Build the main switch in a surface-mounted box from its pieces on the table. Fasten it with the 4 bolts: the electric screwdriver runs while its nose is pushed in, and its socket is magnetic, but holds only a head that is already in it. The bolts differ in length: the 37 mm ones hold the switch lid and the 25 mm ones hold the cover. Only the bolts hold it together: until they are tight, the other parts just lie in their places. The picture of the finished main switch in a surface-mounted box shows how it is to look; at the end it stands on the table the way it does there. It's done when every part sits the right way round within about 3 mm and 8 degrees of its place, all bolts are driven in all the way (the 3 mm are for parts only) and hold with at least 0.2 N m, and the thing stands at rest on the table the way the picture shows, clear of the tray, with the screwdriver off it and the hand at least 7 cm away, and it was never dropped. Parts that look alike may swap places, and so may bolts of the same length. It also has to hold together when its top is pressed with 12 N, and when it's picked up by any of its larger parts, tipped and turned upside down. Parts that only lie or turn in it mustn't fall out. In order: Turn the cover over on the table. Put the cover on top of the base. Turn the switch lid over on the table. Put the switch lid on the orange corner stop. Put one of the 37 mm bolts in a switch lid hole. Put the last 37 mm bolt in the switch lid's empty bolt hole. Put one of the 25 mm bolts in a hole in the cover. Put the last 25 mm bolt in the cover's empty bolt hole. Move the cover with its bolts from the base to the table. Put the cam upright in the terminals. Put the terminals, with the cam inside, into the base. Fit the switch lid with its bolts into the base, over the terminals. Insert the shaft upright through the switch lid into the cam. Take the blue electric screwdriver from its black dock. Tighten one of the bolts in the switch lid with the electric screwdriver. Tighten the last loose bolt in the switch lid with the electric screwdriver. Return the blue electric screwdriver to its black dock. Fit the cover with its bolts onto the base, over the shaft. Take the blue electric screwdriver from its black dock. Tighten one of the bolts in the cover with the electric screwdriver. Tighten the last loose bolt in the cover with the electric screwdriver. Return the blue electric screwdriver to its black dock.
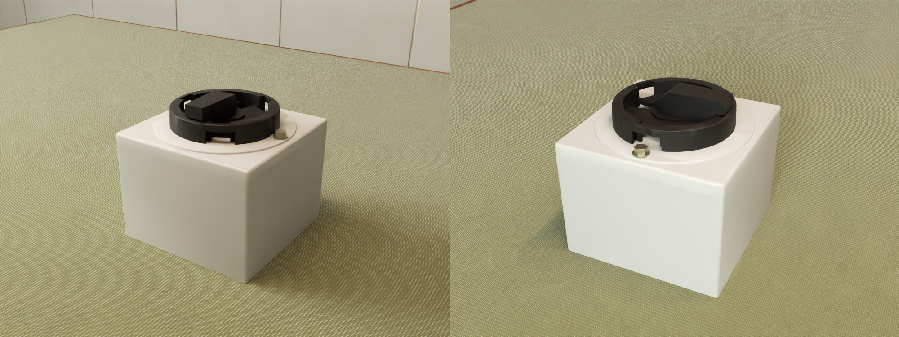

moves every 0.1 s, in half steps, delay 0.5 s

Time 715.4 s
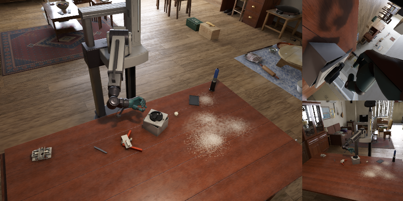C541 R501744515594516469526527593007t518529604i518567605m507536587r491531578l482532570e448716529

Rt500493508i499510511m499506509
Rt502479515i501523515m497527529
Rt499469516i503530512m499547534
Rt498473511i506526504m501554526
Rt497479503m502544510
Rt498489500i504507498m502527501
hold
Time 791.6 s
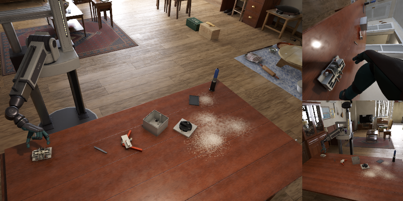C541 R344761450518574435597499525093t515490622i524603619m507605623r492531578l482532570e310714496

hold
R501500498503502500500t500502500i500499500m500498500
R501500498504508501500t500504501
R504500498506514502500t500509502i500496502m500495501r500499498l501500499
R510500497510522503500t501519502i499492502m500490501r500499496l501499496
R511500495514530501500t501523501i499490503m500488501l502499496
R511500495517534500500t501526499i499488502m500486500r500499496l502499496
R512500497517536500500t501525495i500484502m499483498r500499496l502500496
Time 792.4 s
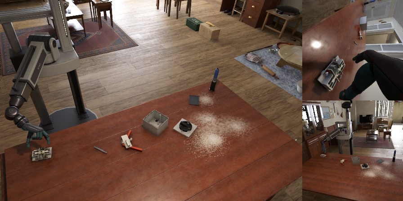C541 R344761450515575436598498521093t515493622i524602619m507604623r492531578l482532570e310713496

R512500497517536500500t499488498i501500500m500501499r499501503l499501504
R512498497516536499500t499483499i501502500m500503499r499501503l499502505
R511498495514534498500l499502504
R511500495515534496500i500498500m500498500r500500502l500501503
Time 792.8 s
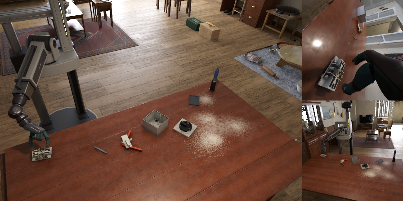C541 R345761449503581442600498503062t516515624i523593622m507592624r492530574l483531566e316711498

R511500495516536495500t500498500m500499500r500500501
R511500495516536495500t500507500i500494501m500496500r500500499l501500501
R508500496515534493500t501518499i499489501m500491499r500499496l501499497
R508500496515534493500t501523497i499487500m500488498l502499496
